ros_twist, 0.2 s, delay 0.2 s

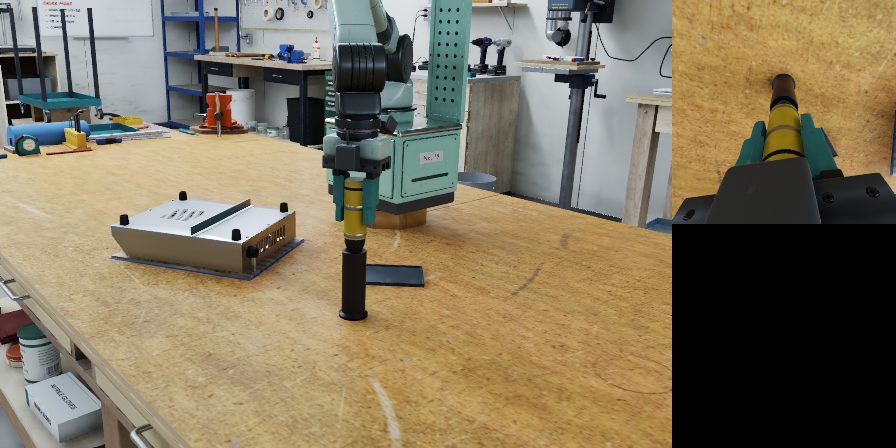R 436 379 932, 1 0 -100, 44 -90 0, 36. Camera 1094 1133 1217, -61 -74 -29, -78 63 1

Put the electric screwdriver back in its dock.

twist: {linear: {x: 0.000, y: 0.000, z: -0.005}, angular: {x: 0.00, y: 0.00, z: 0.00}}
gripper: {position: 0.060}
